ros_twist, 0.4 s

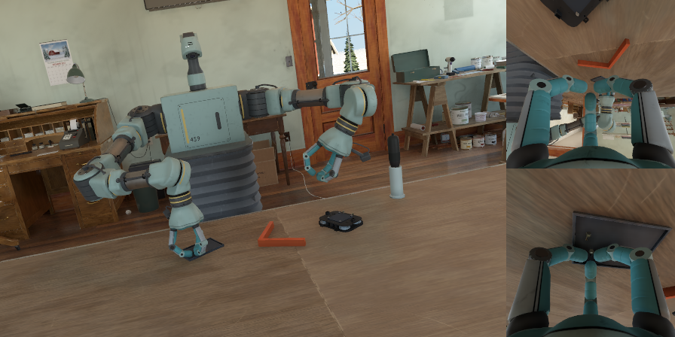R 514 -89 764, 7 5 -100, -14 99 4, 11, tips 0 -14 132, 12 7 133, -11 7 132. L 503 282 916, -14 -56 -81, 94 19 -29, 12, tips 0 14 133, 12 -7 133, -12 -7 132. Base. Camera 1581 8 1247, -97 9 -24, 13 98 -15

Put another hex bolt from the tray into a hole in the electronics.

right_twist: {linear: {x: 0.000, y: 0.000, z: 0.000}, angular: {x: 0.00, y: 0.00, z: 0.00}}
right_gripper: {position: 0.006}
right_thumb: {thumb_x: 0.000, thumb_y: 0.009, thumb_z: -0.003}
right_index: {index_x: -0.008, index_y: -0.006, index_z: -0.006}
right_middle: {middle_x: 0.014, middle_y: -0.006, middle_z: -0.008}
left_twist: {linear: {x: 0.000, y: 0.000, z: 0.000}, angular: {x: 0.00, y: 0.00, z: 0.00}}
left_gripper: {position: 0.012}
left_thumb: {thumb_x: 0.000, thumb_y: 0.000, thumb_z: 0.000}
left_index: {index_x: 0.000, index_y: 0.000, index_z: 0.000}
left_middle: {middle_x: 0.000, middle_y: 0.000, middle_z: 0.000}
cmd_vel: {linear: {x: 0.000, y: 0.000}, angular: {z: 0.000}}
